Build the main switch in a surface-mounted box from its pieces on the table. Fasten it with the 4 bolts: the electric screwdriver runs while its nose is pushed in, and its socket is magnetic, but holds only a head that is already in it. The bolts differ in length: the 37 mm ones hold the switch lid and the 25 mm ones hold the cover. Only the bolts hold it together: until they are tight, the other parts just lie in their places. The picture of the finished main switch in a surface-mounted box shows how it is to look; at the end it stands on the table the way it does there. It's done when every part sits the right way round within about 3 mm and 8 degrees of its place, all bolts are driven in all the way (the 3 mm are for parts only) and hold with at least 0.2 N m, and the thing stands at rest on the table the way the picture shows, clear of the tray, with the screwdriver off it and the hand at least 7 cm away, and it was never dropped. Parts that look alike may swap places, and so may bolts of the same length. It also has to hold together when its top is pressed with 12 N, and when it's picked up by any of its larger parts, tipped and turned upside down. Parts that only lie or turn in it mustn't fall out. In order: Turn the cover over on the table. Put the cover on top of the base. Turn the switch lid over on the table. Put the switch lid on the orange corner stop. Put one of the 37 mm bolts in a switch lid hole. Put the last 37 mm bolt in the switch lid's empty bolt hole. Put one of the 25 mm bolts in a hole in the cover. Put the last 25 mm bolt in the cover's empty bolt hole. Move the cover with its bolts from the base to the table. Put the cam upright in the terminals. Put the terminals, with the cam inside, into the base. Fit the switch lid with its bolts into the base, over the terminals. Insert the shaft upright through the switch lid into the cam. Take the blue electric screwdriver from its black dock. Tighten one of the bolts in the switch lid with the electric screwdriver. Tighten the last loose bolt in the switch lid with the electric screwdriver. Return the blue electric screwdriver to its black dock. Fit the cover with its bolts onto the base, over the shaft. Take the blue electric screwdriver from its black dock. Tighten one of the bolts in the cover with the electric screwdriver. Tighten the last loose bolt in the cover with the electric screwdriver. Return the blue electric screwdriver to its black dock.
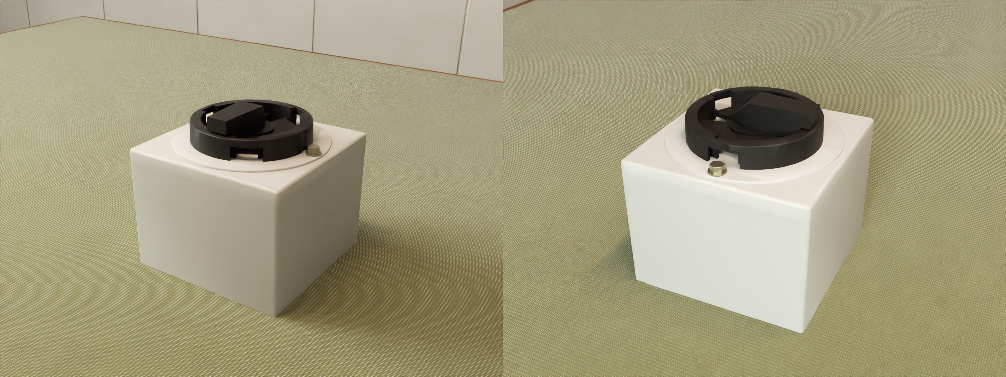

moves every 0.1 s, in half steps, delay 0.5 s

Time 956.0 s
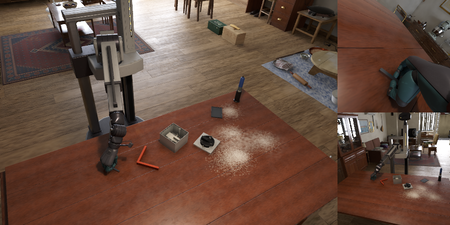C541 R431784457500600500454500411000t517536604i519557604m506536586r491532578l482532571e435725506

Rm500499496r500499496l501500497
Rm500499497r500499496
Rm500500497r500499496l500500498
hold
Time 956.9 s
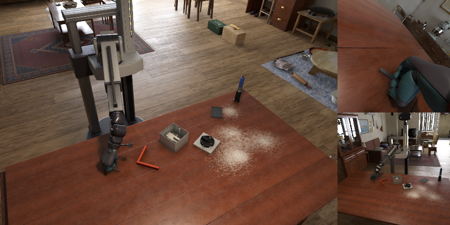C541 R431784457500600500454500411000t517537604i519558603m507533577r492529569l483531561e435725506

R503470500
R513466499500498500500
R527468500
R546480498500496500500
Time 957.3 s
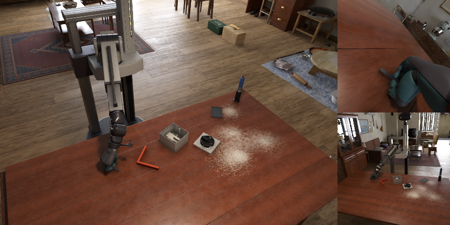C541 R431782457500600500453500411000t517537604i519558604m507533576r492529568l483531561e435723506

R558494498500494500500i500497499
R563498499500494500500
R564498500500494500500t501503498
R566498501500494500500
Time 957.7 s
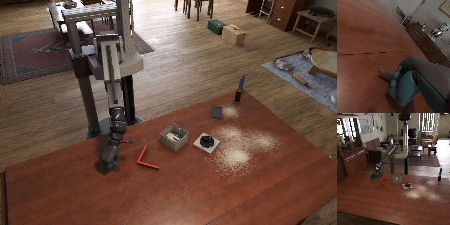C541 R433775457500600500454500411000t517537604i519558603m507533576r492529568l483531561e437718506

R563498501501494498500
R564498500501494498500
R563498499500494500500
R562500500500494500500
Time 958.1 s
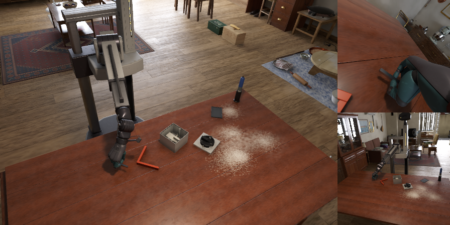C541 R448774457499600500458499409000t517537604i519558604m507533576r492529568l483531561e447717506

R563500501501494498500
R564500500501494498500
R564498500498494499500
R564496500498494499500
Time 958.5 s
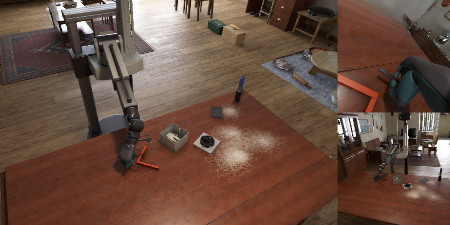C541 R461774457499600500462499407000t518537604i519558604m507533576r492529568l483531561e458717506

R564496500500494500500
R566496501501494498500
R559498501501496498500
R547498500500496500500
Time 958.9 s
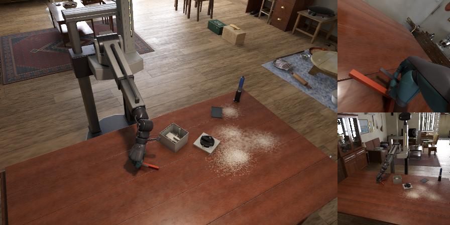C541 R475774458499600500466499406000t518537604i519558604m507533576r492529568l483531561e468717506

R531498498
hold
R503500500
hold
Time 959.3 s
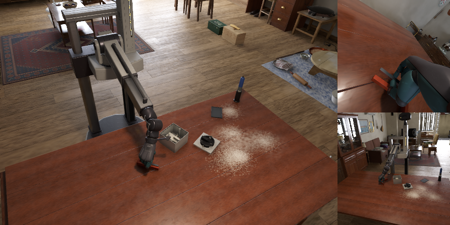C541 R487773458500600500469500405000t518537604i519558604m507533576r492529568l483531561e479716506

hold
hold
hold
hold
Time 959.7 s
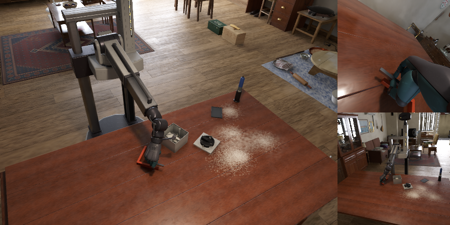C541 R491773458499600500470500404000t518537604i519558604m507533576r492529568l483531561e483716506

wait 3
Ri501497498
hold
hold
R501504498
R501514498
R498520499t500503499
R498520499
R498516499
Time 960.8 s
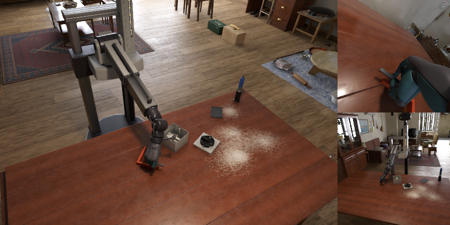C541 R491773458499600500470500404000t518537604i520557604m507533576r492529568l483531561e483716506

R500512500
R499506502
R498504499
R498502499
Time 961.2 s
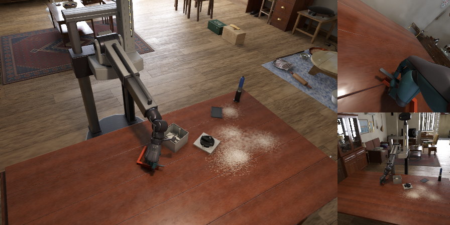C541 R491776458499600500470500404000t518537604i520557604m507533576r492529568l483531561e483719506

hold
hold
hold
hold
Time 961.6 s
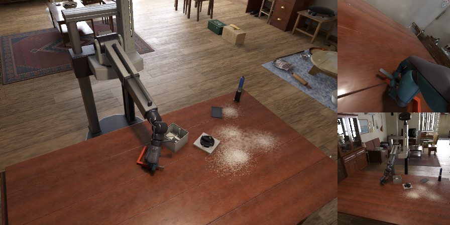C541 R491778458499600500470500404000t517537604i520557604m507533576r492529568l483531561e483721506

hold
Rt500502499i500499499r500500499
Rt500501500i500500499r500500499
Rt500499500i500501500r499500500
Rr499500500
Rt500498500i500501500r500500499
Ri500501500r501500500
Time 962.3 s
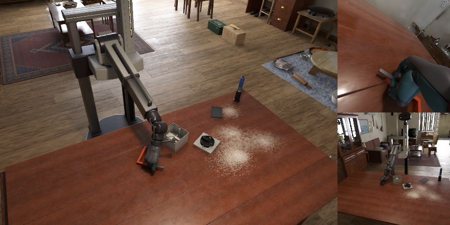C541 R491778458499600500470500404000t517537604i519558604m507533576r492529568l483531561e483721506

Rt500495500i499505501m500500501
Rt500493500i499507502m500501506r500501503l500500504
Rt500495499i499506501m500502508r499501506l500500505
Rm500503508r499501507l500500505
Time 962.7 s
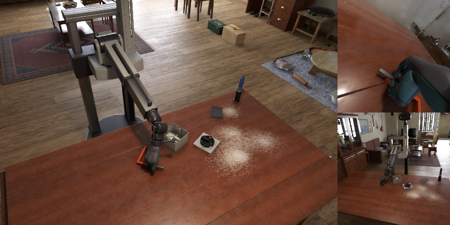C541 R491778458499600500470500404000t517536604i519559604m507533576r491529569l482531561e483721506

Ri499501500m500503505l500500504
Rm500502503r500501503l500501502
Rm499501502r500501502l500502504
hold
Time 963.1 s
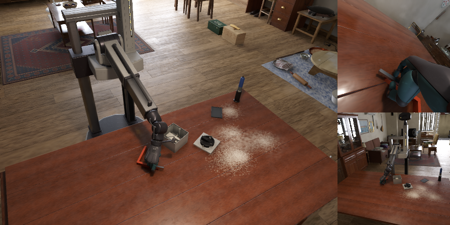C541 R491778458499600500470500404005t517529604i518565605m507533580r492530572l482531564e483721506

Rl500501503
Rm500500501
hold
hold
hold
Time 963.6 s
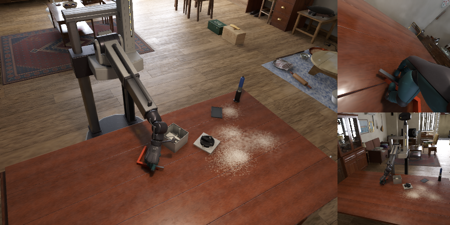C541 R491778458499600500470500404007t517529603i518566605m506536586r491531578l482532570e483721506

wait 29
R498496499
R498490499
R498480499
R501472498
R501470498
R500476500
R498486499
hold
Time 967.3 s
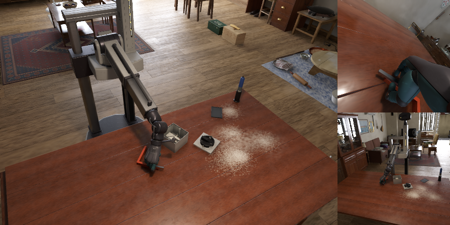C541 R491776458499600500470500404007t517529603i518566605m506536587r491531578l482532570e483719506

hold
hold
hold
hold
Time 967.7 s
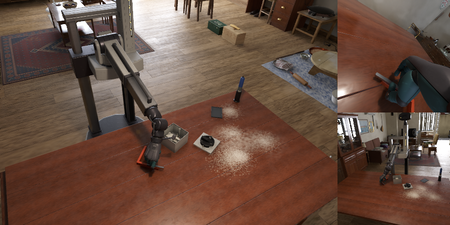C541 R491771458499600500470500404007t517529603i518566605m506536587r491531578l482532570e483715506

Rt500500501i500501501
Rt501496505i499507507
Rt501484514i497520514
Rt499470517i497531512
Rt497469513i499528506
Rt498476506i501516501
Rt499487501i501508499
hold
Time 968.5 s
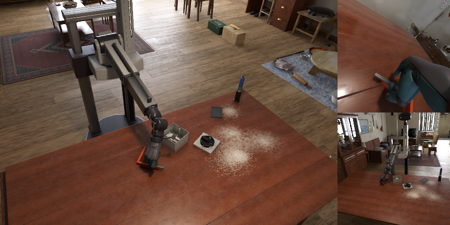C541 R491771458499600500470500404015t518525609i516574613m506536587r491531578l482532570e483715506

Rt499498499
hold
hold
hold
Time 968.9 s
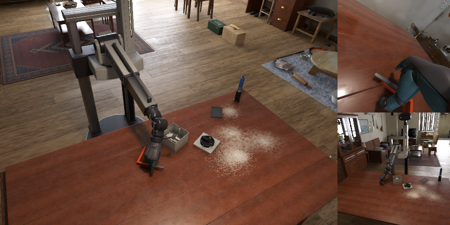C541 R491771458499600500470500404062t516492623i516602619m506536587r491531578l482532570e483715506

Rt500501500i500498500
R501500498t500506501i500496501m500500499r500500499
R503498500t500510502i500493502m500499497r500499496l501500498
R504498498t500520502i500484504m500498496l501499497
R504496498t500521501i500482503m500498496r500499496l501499496
R505496496t501527498i501475502m500498496r500499496l501499496
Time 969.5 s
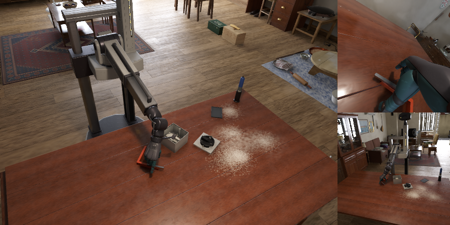C541 R491771458499600500470500404063t515491622i516602619m506536587r491531578l482532570e483715506

R505496496t501525494i501473499m501498496r500499496l502500496
R505496496t499488498i499510499m500502505r500501503l499502504
R505496496t499485500i499513500m500501503r500501503l499502505
R505496496t499482502i499517500l499502504
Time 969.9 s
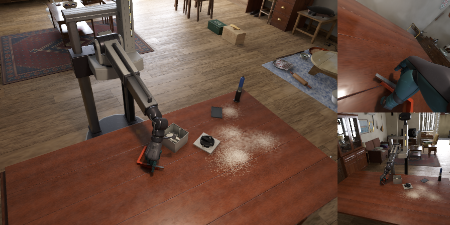C541 R492771458499600500470500404033t515512624i516585623m506534583r492530575l483531566e484715506

R505496496t500494500i500501500m500502502r500500502l500500503
R505496496500500497500t500501500
R505496496t500505500i500494501m500501502r500500501
R505496496t501516498i501485500m500499498r500499497l501500499
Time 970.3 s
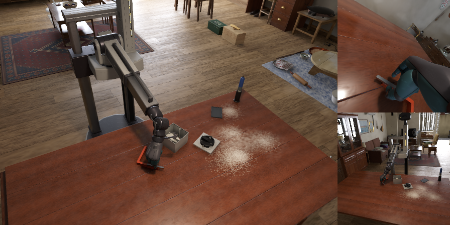C541 R493770457499600500470500404034t515511622i515585623m506535584r492531576l482532568e485714505

R507498497t501519497i501480499m500498496r500499496l501499496
R507498497t502525494i502474496m500498496r500499496l502499496
R504496498t502523493i503476494m500498496r500499496l502499496
R504496498t501518494i502481494m500498496r500499496l502500496
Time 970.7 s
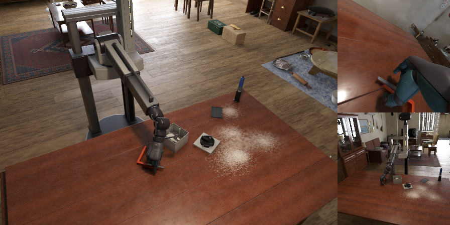C541 R495769457501600500470500404033t515511622i515582623m506536586r492531578l482532570e485713505

R507496497t501512497m500499496r500499496l501499496
R508496496t500510497i501490496m500499496r500499496l501499496
R508494496m500499496r500499496l500499496
R514492495t500506498i501492498m500499496r500499496
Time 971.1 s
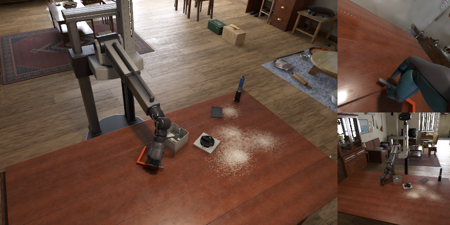C541 R496768457500600500470500405000t517536617i517556620m506534582r492530575l483531566e487713504

R516492495t499485506i498516504m500503508r499502507l499502508
R511494495
Rr499503506
Ri499506501m500502505r500501502
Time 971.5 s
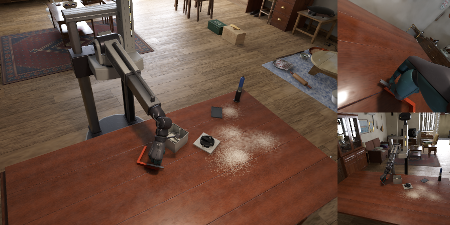C541 R498767456501600500470500404000t516542616i517552619m507532576r492528570l484530560e488712504

Rr500501501l499501502
Rl499501502
Rl499501502
Rl500500502
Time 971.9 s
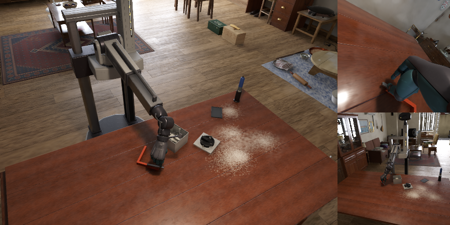C541 R500766455500600500470500404007t515529622i516566623m507535584r491531577l483532567e490711503

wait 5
R497506500500496500500
R499516502500494500500
R498524503500492500500
R500530503500490500500
R499528502
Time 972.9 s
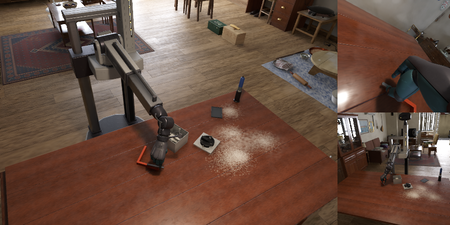C541 R500766455501600500470500404010t515527622i515568623m507536587r491532578l482532570e490711503

R500524500
R498518499
R498514499
R498508499
